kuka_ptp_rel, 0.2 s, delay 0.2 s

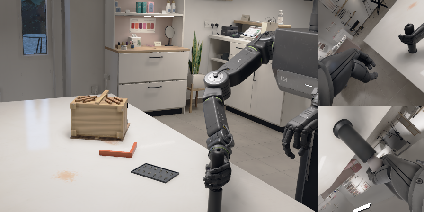R joints 64 -1 -104 56 -60 -17 40, 627 180 124, 96 25 -10, -27 94 -22, 0, tips 14 44 98, 19 49 104, 4 36 102, -11 43 103, -23 44 92. L joints 93 82 -93 107 79 -54 19, 517 385 271, 0 0 -100, -98 17 0, 16, tips 13 -25 104, 20 -54 105, 5 -54 106, -8 -34 55, -18 -33 49. Torso joints 749. Base. Camera 1260 1039 622, -47 -85 -26, -88 47 4

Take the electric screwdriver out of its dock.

R: PTP_REL {A1 5.27, A2 1.06, A3 -2.36, A4 4.92, A5 8.67, A6 -2.10, A7 -3.67}
R: SET_little({little_x 1.0, little_y -1.0, little_z -0.9})
L: PTP_REL {A1 -0.02, A2 0.02, A3 -0.01, A4 -0.06, A5 0.06, A6 0.04, A7 -0.09}
L: GRIP(15.7)
